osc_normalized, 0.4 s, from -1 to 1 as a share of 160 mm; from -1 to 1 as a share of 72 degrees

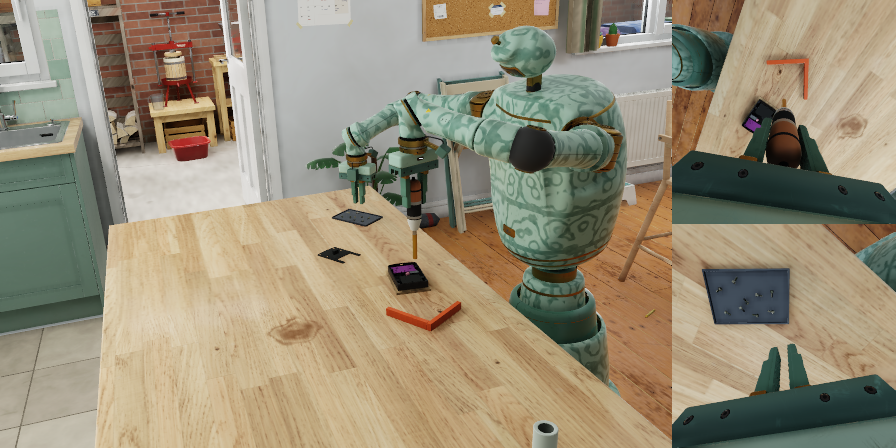R 452 -417 860, 0 -1 -100, -71 70 0, 12. L 503 137 1042, 0 0 -100, 97 25 0, 35. Base. Camera 1095 1481 1566, -26 -89 -37, -95 31 -6

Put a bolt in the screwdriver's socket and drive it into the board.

[0.000, -0.002, -0.001, 0.000, 0.000, 0.000, 0.79, -0.001, -0.003, 0.000, 0.000, 0.000, 0.000, 0.99, -0.005, -0.383, 0.000]
